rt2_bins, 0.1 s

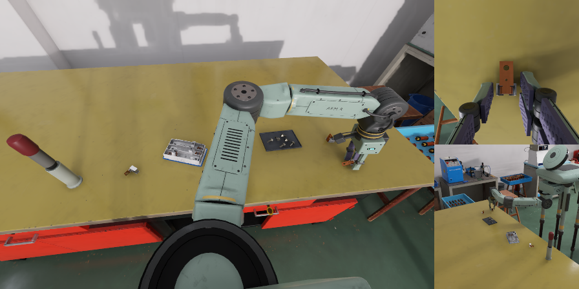R 517 -533 30, -8 -27 -96, 96 -29 0, 30. Base. Camera 232 -8 540, 63 -7 -77, -11 -99 0

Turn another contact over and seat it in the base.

0 128 128 128 128 128 128 231 128 128 128
